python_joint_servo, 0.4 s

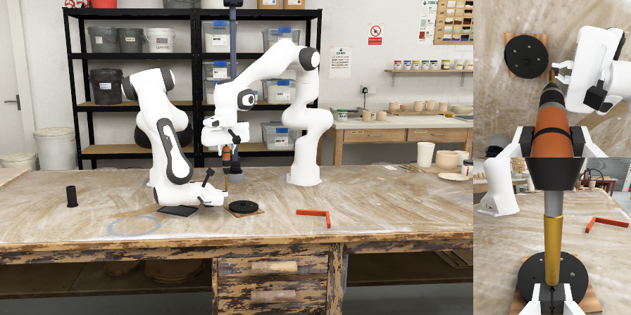R joints -11 40 23 127 75 74 18, 459 -70 85, -29 95 -9, 96 29 0, 2. L joints 25 11 23 117 -5 54 74, 457 -61 261, 0 0 -100, 41 -91 0, 32. Camera 2013 -113 618, -97 6 -24, 6 100 0
right.servo_j([-0.184, 0.703, 0.398, 2.215, 1.306, 1.289, 0.319])
right.gripper.move(0.002)
left.servo_j([0.435, 0.184, 0.393, 2.041, -0.084, 0.937, 1.294])
left.gripper.move(0.032)

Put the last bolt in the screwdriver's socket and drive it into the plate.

right.servo_j([-0.185, 0.702, 0.398, 2.216, 1.306, 1.290, 0.319])
right.gripper.move(0.000)
left.servo_j([0.422, 0.188, 0.408, 2.038, -0.089, 0.938, 1.132])
left.gripper.move(0.000)
